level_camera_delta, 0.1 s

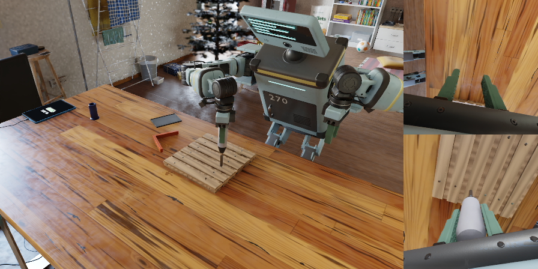R 86 642 1017, 1 100 0, 15 0 99, 37. L 443 551 879, 0 100 1, -63 1 -77, 41. Base. Camera 818, 0 53 85, 100 -1 0

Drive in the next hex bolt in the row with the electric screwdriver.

R500504500500500500490 L500500500500500500500 B500500500
